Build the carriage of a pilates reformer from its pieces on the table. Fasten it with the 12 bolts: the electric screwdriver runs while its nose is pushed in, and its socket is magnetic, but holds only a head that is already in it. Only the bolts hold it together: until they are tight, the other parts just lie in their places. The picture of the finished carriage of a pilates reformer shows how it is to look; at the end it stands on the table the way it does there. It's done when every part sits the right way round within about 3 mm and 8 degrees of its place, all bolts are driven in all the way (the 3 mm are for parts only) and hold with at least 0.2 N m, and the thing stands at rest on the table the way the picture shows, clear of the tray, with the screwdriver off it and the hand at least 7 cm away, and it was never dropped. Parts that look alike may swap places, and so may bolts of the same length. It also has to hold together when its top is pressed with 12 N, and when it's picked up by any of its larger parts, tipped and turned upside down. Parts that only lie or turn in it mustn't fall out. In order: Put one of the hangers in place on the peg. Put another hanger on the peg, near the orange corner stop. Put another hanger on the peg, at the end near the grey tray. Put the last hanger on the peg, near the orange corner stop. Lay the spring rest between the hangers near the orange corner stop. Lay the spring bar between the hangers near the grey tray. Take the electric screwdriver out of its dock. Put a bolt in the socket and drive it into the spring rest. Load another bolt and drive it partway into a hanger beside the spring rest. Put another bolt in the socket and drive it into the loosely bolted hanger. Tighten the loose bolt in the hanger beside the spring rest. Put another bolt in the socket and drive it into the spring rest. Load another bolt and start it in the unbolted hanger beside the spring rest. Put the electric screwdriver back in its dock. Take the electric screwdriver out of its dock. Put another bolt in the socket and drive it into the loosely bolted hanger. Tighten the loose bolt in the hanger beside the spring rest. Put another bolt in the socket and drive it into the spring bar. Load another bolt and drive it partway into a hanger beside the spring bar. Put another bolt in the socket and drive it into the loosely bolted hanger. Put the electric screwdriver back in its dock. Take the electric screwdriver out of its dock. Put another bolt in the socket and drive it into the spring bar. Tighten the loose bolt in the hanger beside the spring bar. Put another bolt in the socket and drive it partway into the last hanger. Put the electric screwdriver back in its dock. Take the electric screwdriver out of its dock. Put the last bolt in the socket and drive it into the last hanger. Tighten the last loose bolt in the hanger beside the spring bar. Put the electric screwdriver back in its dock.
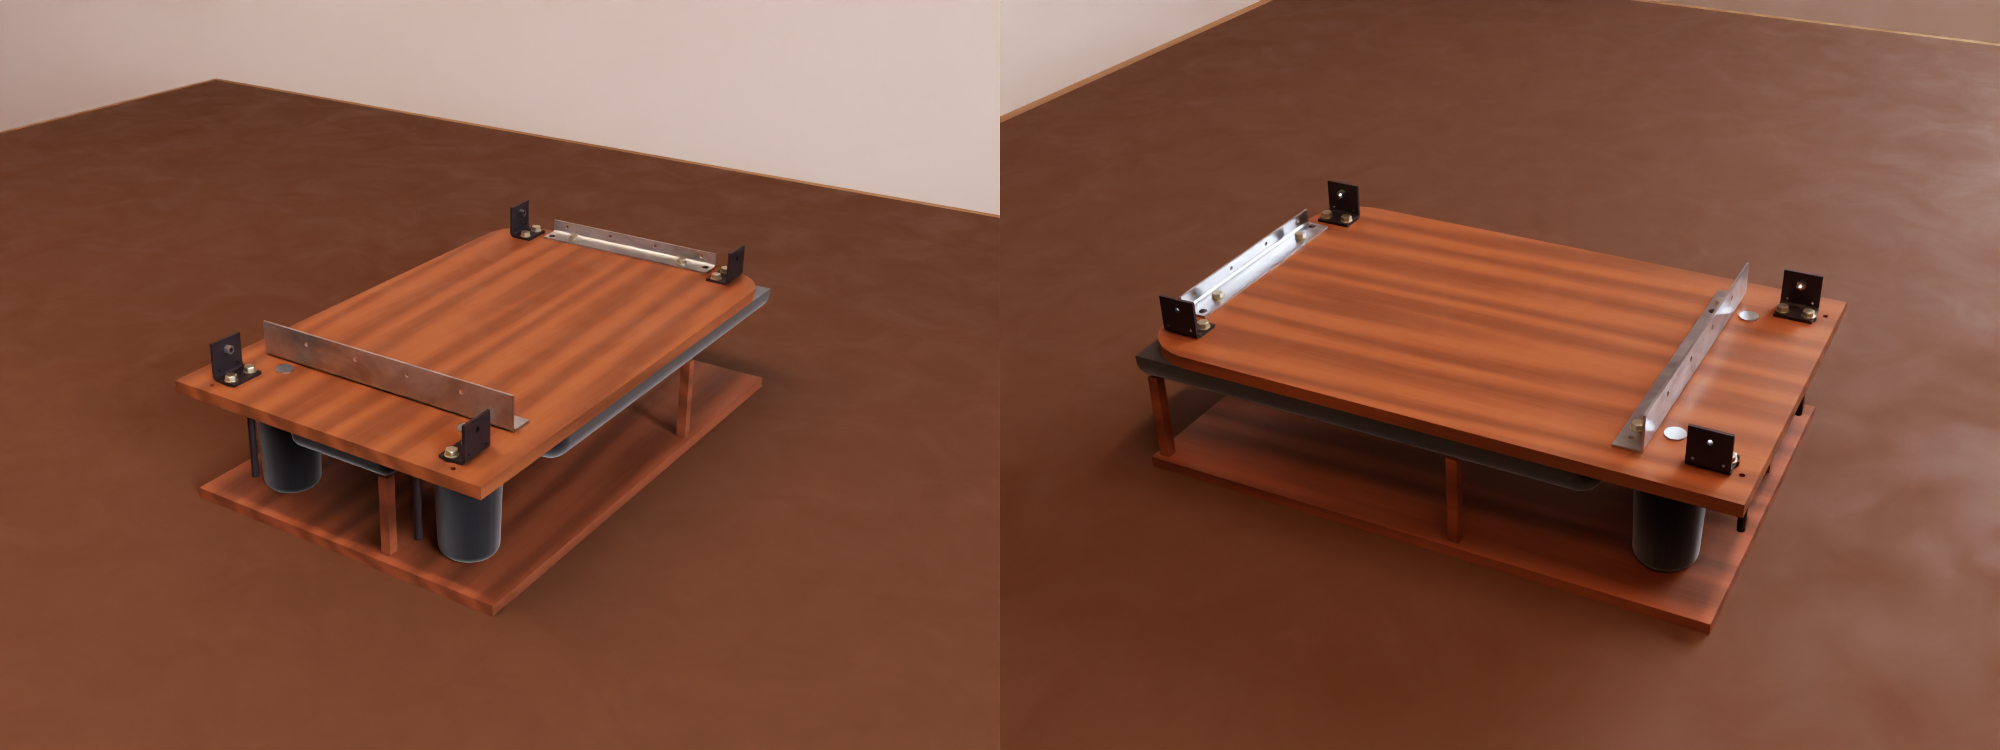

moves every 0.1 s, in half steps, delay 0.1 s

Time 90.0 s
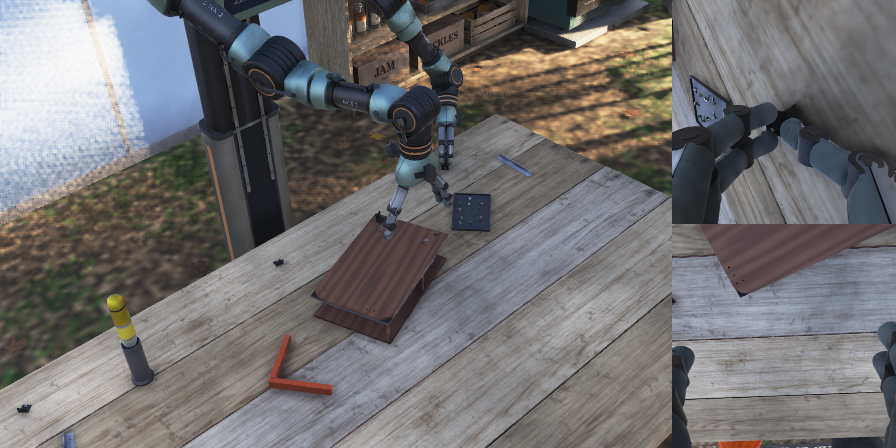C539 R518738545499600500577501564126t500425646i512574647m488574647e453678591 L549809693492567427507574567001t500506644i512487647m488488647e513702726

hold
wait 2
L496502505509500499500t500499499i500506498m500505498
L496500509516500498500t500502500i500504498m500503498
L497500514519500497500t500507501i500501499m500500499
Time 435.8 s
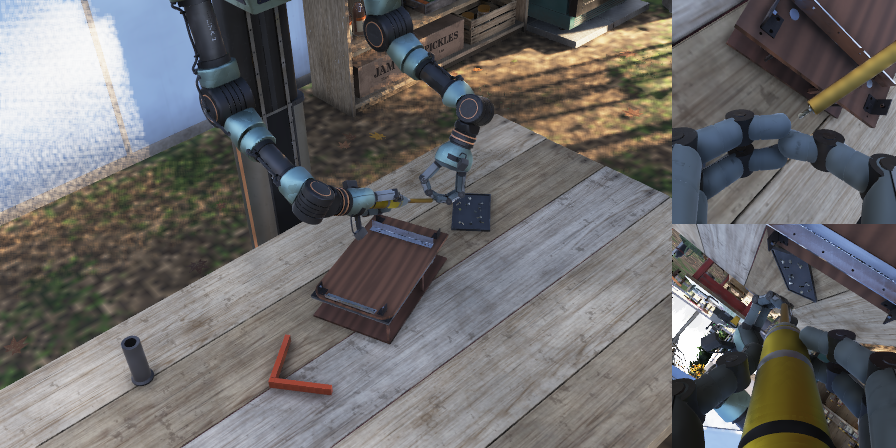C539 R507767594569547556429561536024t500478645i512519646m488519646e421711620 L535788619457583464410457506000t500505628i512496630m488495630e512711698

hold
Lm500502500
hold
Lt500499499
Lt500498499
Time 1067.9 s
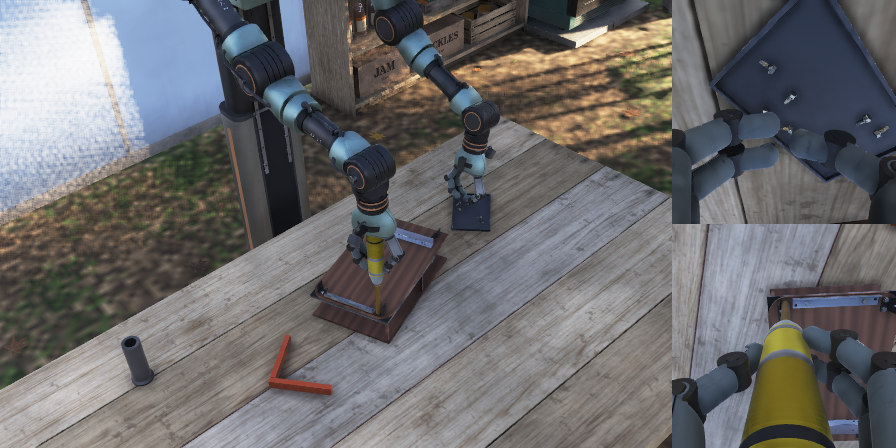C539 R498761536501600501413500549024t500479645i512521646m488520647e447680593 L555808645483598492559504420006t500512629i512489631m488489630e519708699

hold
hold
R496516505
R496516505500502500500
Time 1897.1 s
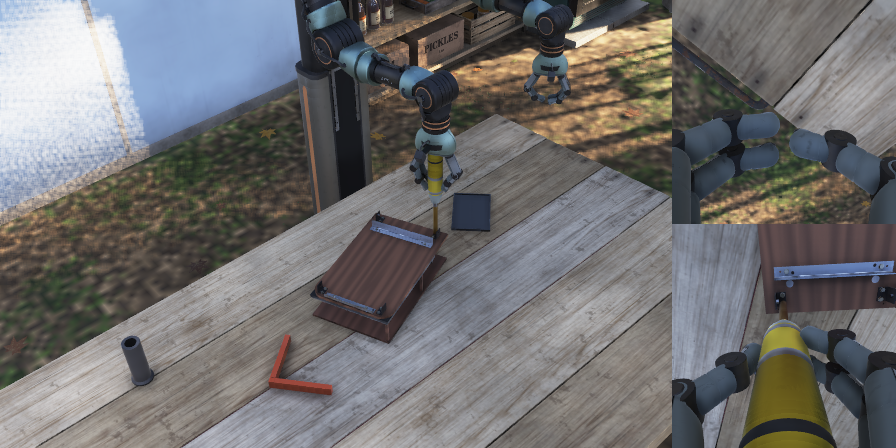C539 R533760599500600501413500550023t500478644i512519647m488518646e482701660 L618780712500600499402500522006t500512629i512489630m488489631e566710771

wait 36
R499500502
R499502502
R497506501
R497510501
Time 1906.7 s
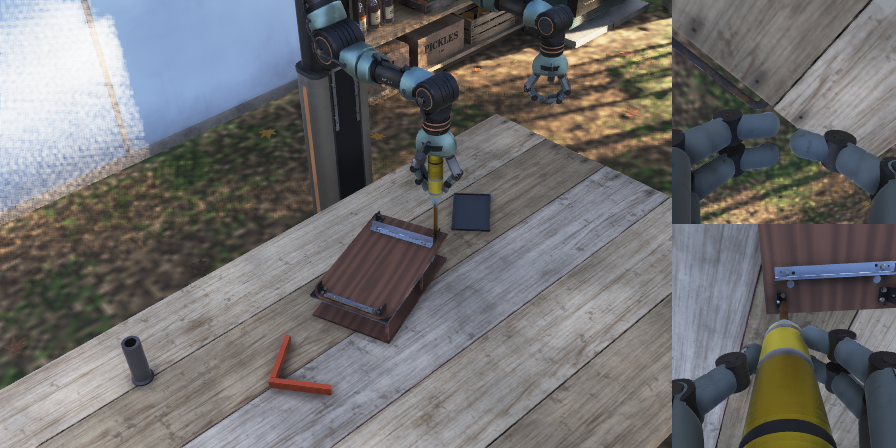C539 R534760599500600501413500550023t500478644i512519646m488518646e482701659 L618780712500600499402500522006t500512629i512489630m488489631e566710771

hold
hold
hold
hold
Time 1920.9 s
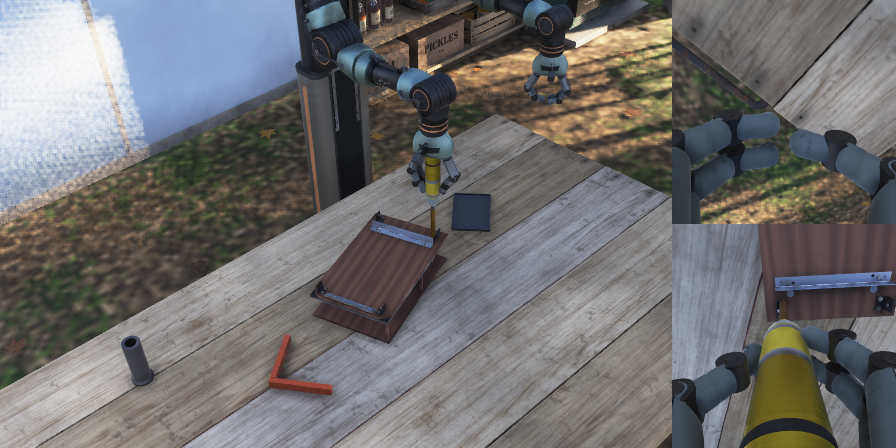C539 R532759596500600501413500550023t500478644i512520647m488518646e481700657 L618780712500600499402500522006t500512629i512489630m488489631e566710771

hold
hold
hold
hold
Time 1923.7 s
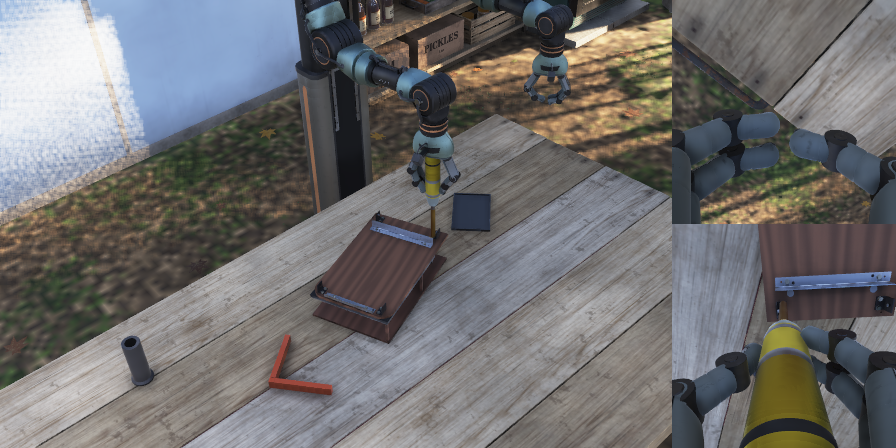C539 R532759596500600501413500550023t500478644i512520647m488518646e481700657 L618780712500600499402500522006t500512629i512489630m488489631e566710771

hold
hold
hold
hold
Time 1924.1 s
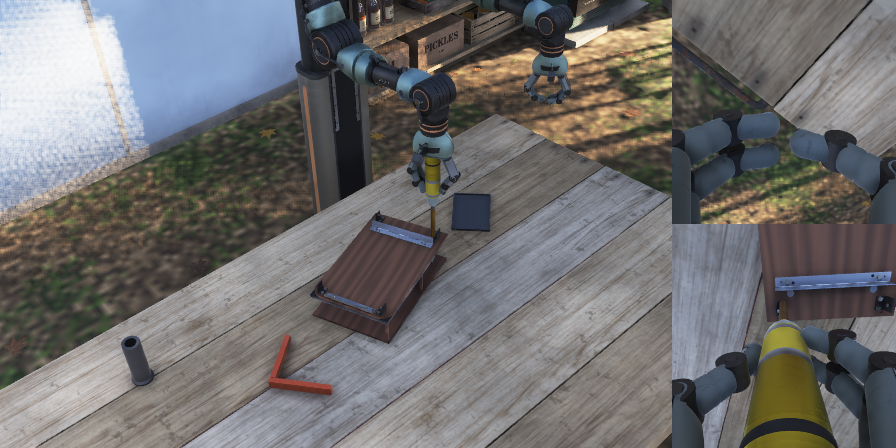C539 R532759596500600501413500550023t500478644i512520647m488518646e481700657 L618780712500600499402500522006t500512629i512489630m488489631e566710771

hold
hold
hold
hold
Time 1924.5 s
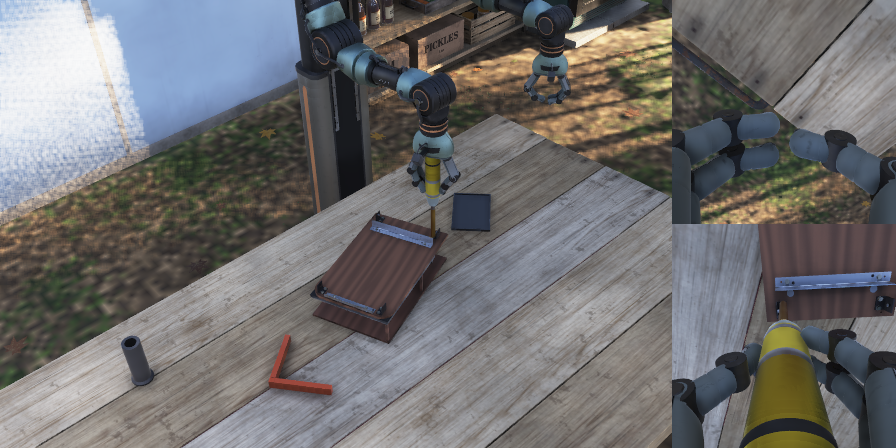C539 R532759596500600501413500550023t500478644i512520647m488518646e481700657 L618780712500600499402500522006t500512629i512489630m488489631e566710771

hold
R497498503
R497500503
R497504501
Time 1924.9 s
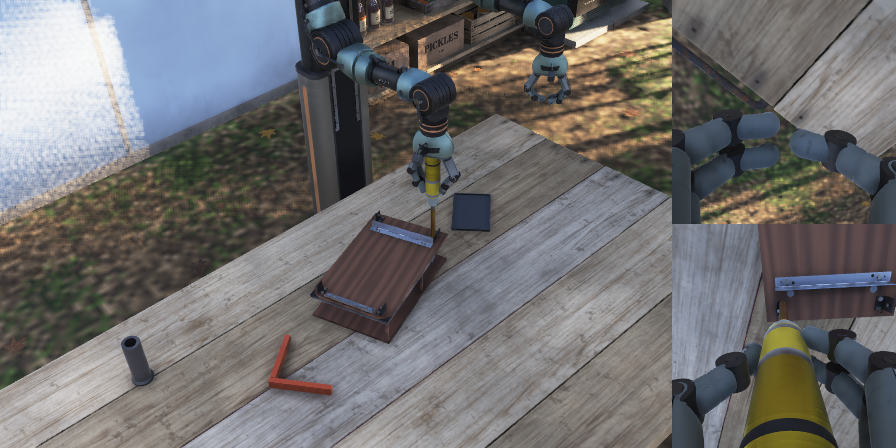C539 R532759596500600501413500550023t500478644i512520647m488518646e481700657 L618780712500600499402500522006t500512629i512489630m488489631e566710771

R497508501
R497508501
hold
R497506501
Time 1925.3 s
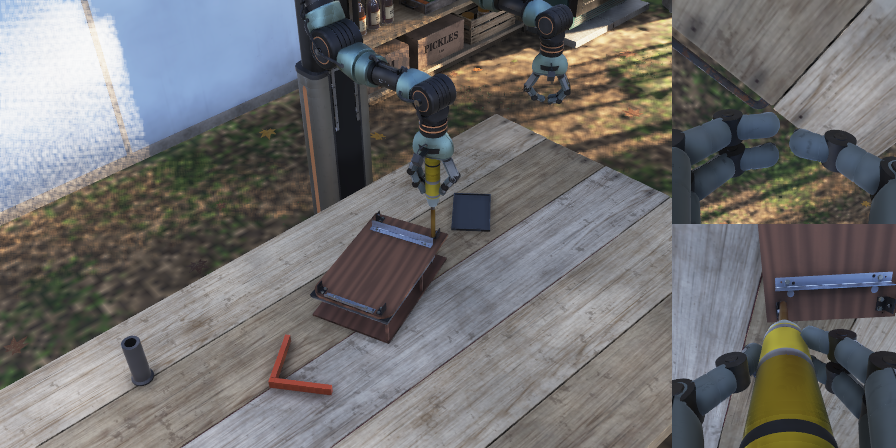C539 R532760596500600501413500550023t500478644i512520647m488518646e481700657 L618780712500600499402500522006t500512629i512489630m488489631e566710771

R497506501
hold
R497506503
hold
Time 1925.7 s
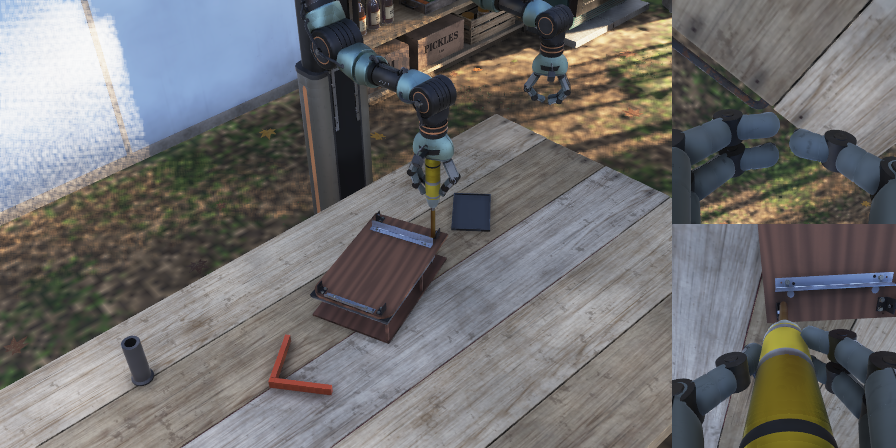C539 R532760596500600501413500550023t500479644i512520646m488518646e481700657 L618780712500600499402500522006t500512629i512489630m488489631e566710771

R497508501
R497510501
R497510501
R497510503
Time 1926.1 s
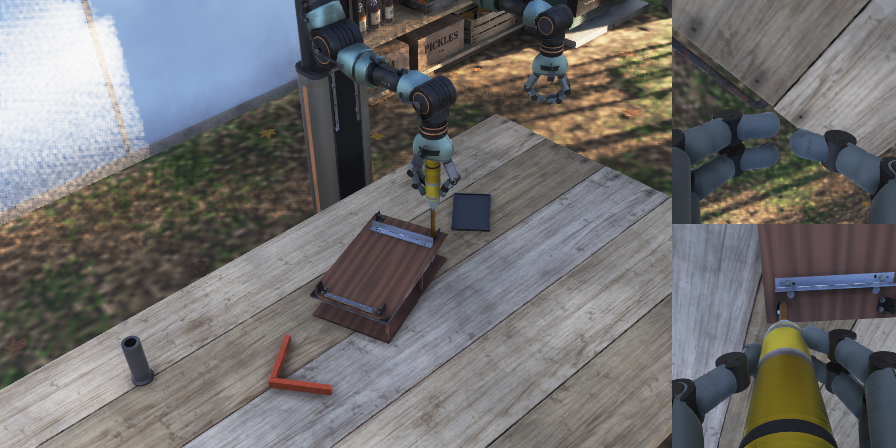C539 R532761596500600501413500550023t500479644i512520646m488518646e481700657 L618780712500600499402500522006t500512629i512489630m488489631e566710771

R497512503
R497514503
R497516501
hold
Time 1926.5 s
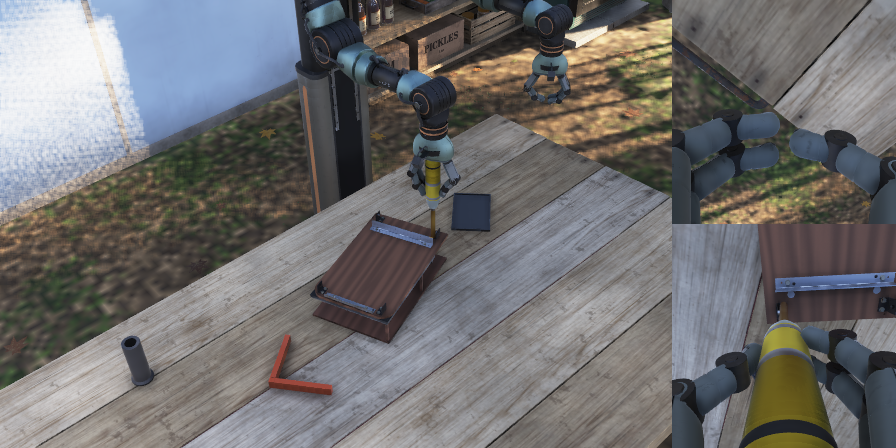C539 R532761596500600501413500550023t500479644i512520646m488518646e482700657 L618780712500600499402500522006t500512629i512489630m488489631e566710771

R497516503
hold
hold
hold
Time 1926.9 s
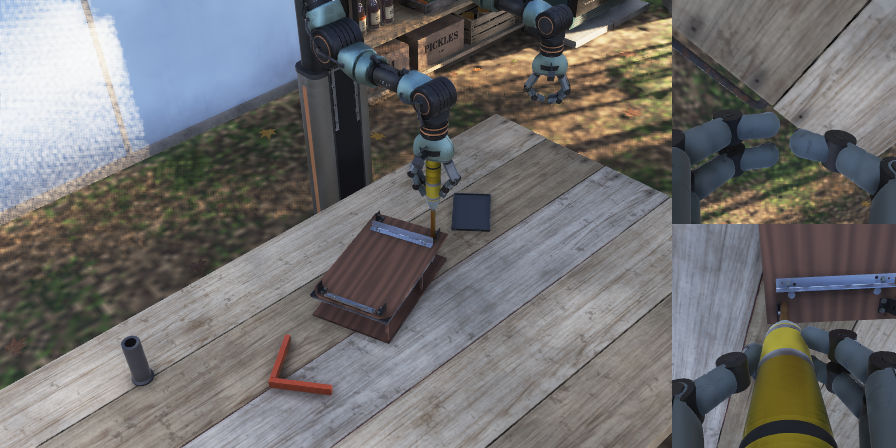C539 R532761596500600501413500549023t500479644i512520646m488519646e482699657 L618780712500600499402500522006t500512629i512489630m488489631e566710771

hold
R495516502502500501500
hold
hold
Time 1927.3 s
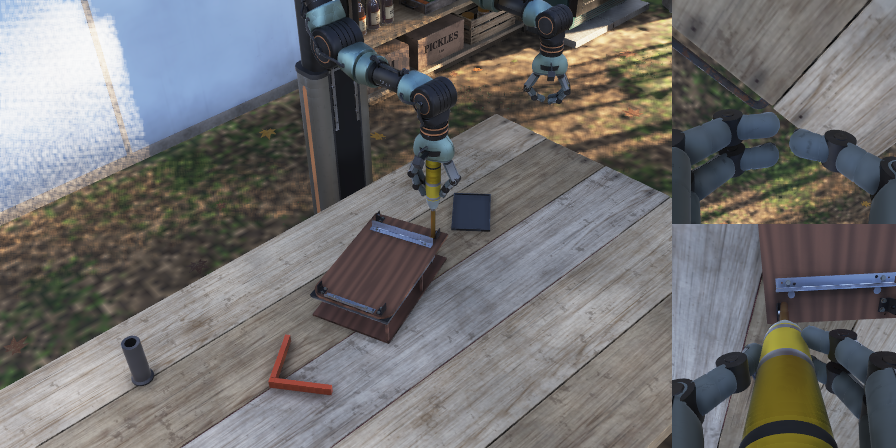C539 R532761595500600501413499549023t500479644i512520646m488519646e482699656 L618780712500600499402500522006t500512629i512489630m488489631e566710771

hold
R494518504
hold
R494514504
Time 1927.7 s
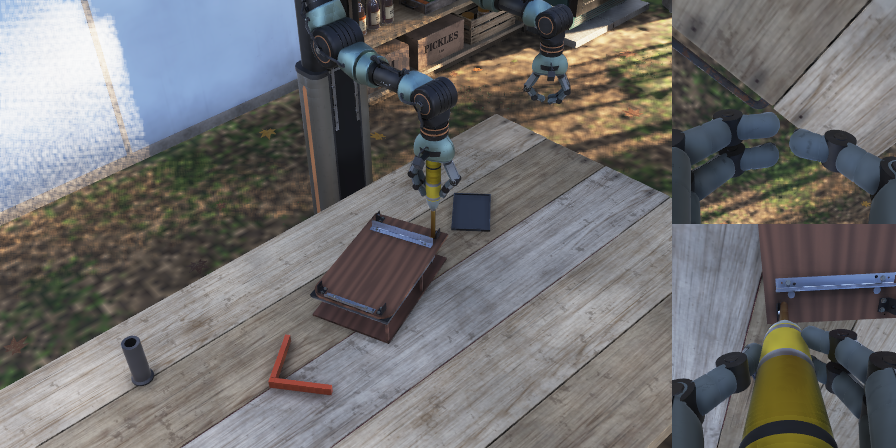C539 R532761595500600501413499549023t500479644i512520646m488519646e482699656 L618780712500600499402500522006t500512629i512489630m488489631e566710771

R495510502
R497506503
R497502503
R496498505 L497498501
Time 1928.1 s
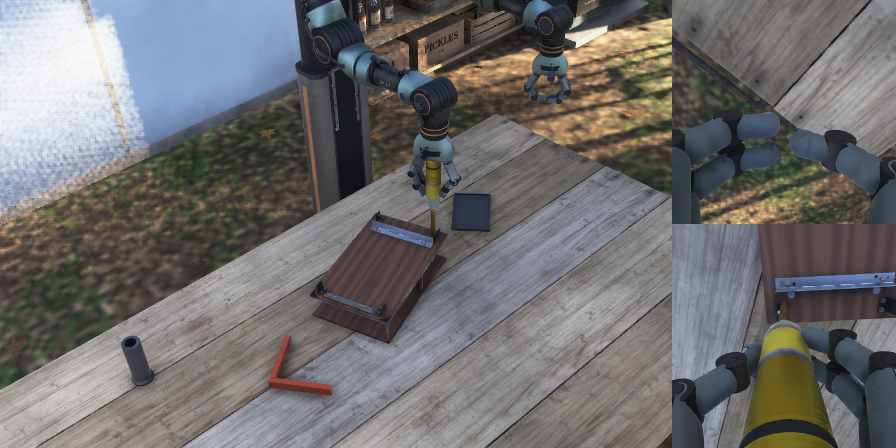C539 R532761595500600501413499549023t500479644i512520646m488519646e482699657 L618780712500600499402500522006t500512629i512489630m488489631e566710771

R496494505
R497496503
hold
hold
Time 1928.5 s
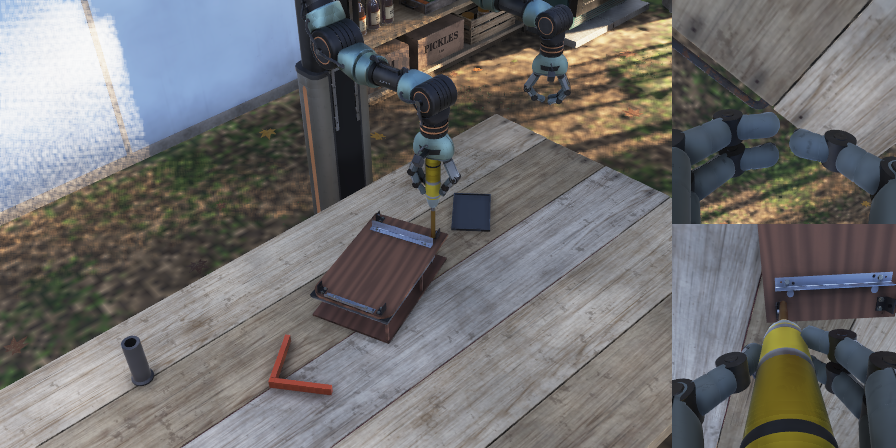C539 R532760596500600501413499549023t500479644i512520647m488518646e482700657 L618780712500600499402500522006t500512629i512489630m488489631e566710771

hold
hold
hold
hold
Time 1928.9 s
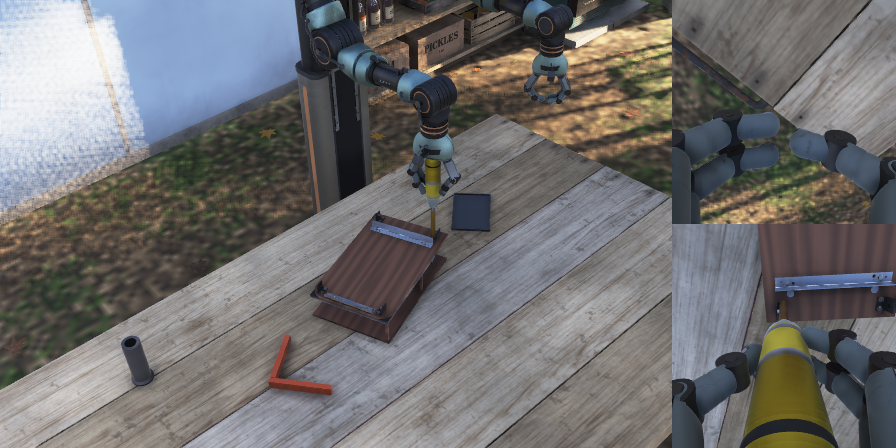C539 R532760596500600501413499549023t500479644i512520647m488518646e481700657 L618780712500600499402500522006t500512629i512489630m488489631e566710771

hold
R497498503
R497492503
R497486501
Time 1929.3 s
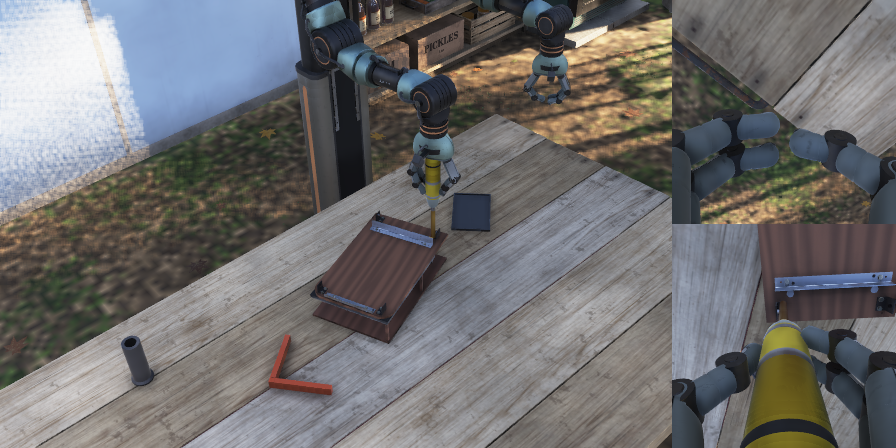C539 R532760596500600501413499549023t500478644i512520647m488518646e481700657 L618780712500600499402500522006t500512629i512489630m488489631e566710771

R498480499
R499476502
R498470504
R499462502
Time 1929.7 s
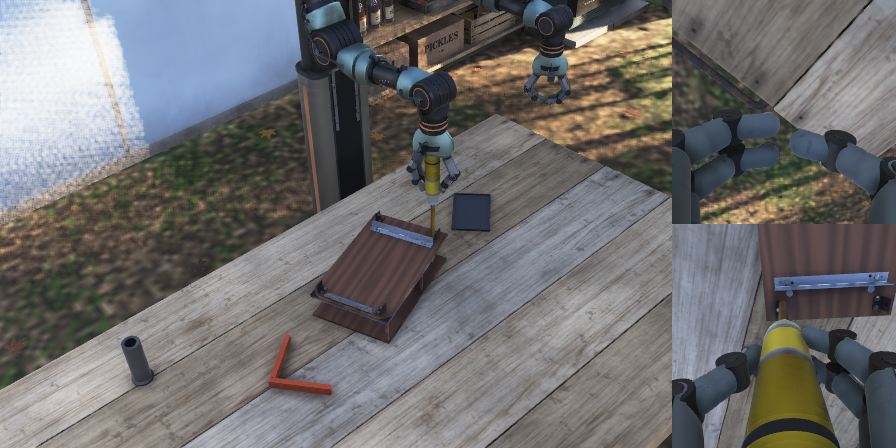C539 R532757596500600502413499549023t500479644i512520647m488519646e481700657 L618780712500600499402500522006t500512629i512489630m488489631e566710772

R500460500
R500464500
R497476501
hold
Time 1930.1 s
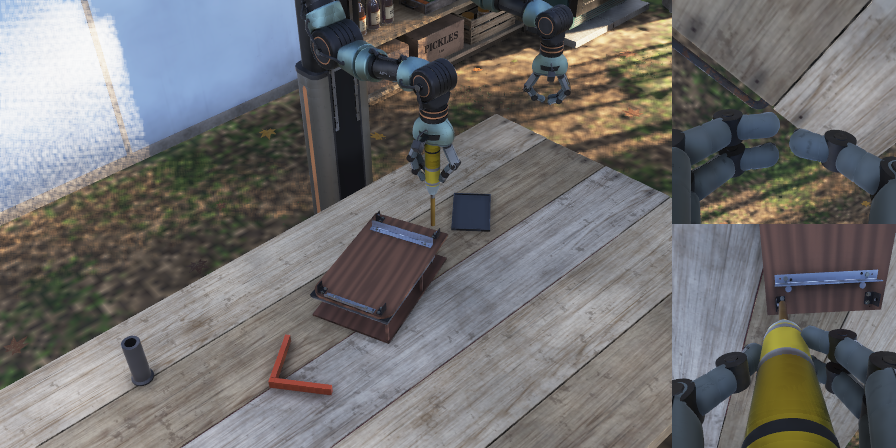C539 R532750596500600501413499549023t500479644i512520647m488518646e482700657 L618780712500600499402500522006t500512629i512489630m488489631e566710771

hold
hold
hold
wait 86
R484492498
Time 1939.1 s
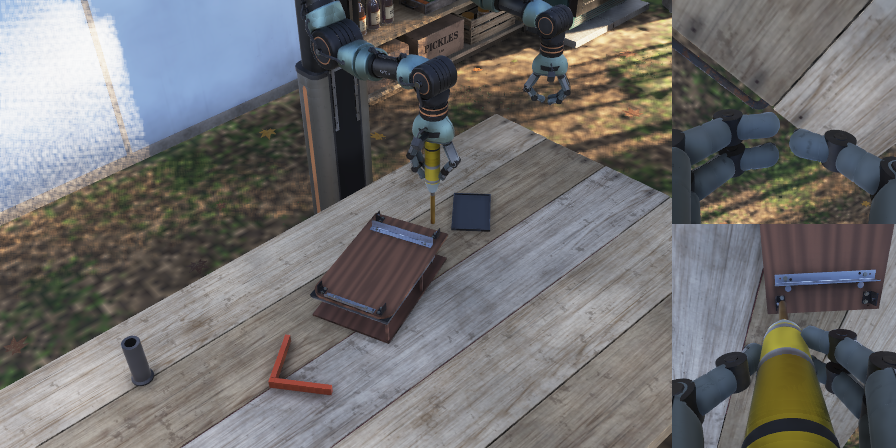C539 R532749596500600502413499549023t500479644i512520647m488518646e481700657 L618780712500600499402500522006t500512629i512489630m488489631e566710771

R464488494498502499500
R441486486500504500500
R419488482500504500500
R408488477500504500500
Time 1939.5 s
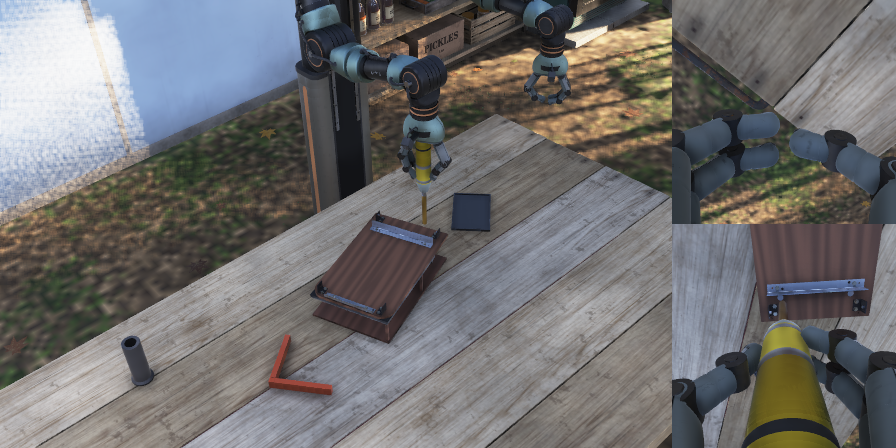C539 R522748593500600501414499551023t500479644i512520647m488518646e472702655 L618780712500600499402500522006t500512629i512489630m488489631e566710772

R400490476500506500500
R403488477500506500500
R401488478500506500500
R405486478500506500500
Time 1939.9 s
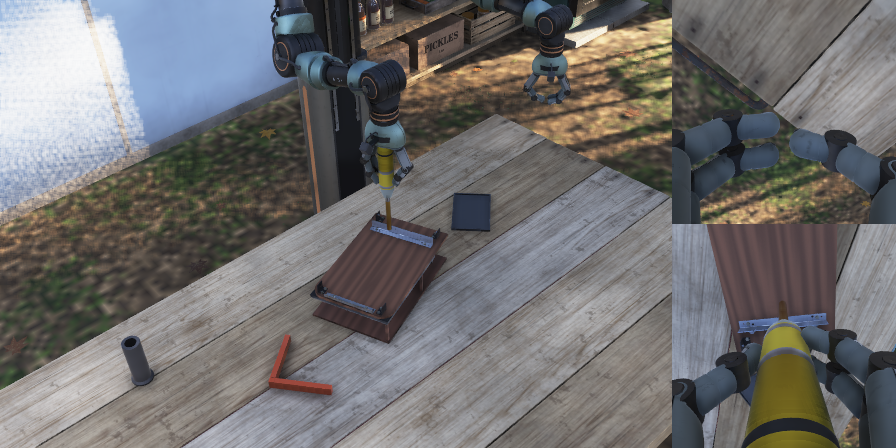C539 R501746588500600501416500554023t500479644i512520647m488518646e452701650 L618780712500600499402500522006t500512629i512489630m488489631e566710771

R403486477500506500500
R402486475500504500500
R405484474500504500500
R404484476500506500500
